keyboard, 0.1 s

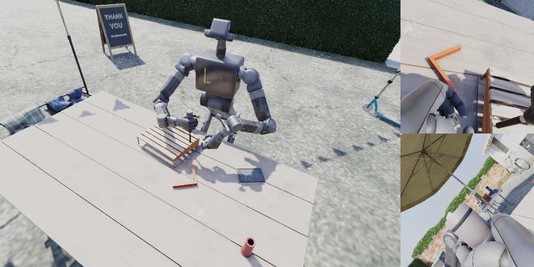R 35 690 952, 93 -11 36, 34 -16 -93, 0, tips 36 65 102, 20 35 72, 5 33 72, -9 29 68, -21 28 67. L 53 822 895, -64 60 49, 31 -38 87, 5, tips 17 -33 106, 18 -62 107, 7 -43 74, -10 -41 66, -22 -39 59. Base. Camera 948, 3 65 76, 100 -5 0

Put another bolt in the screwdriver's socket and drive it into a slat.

R> d1 f2
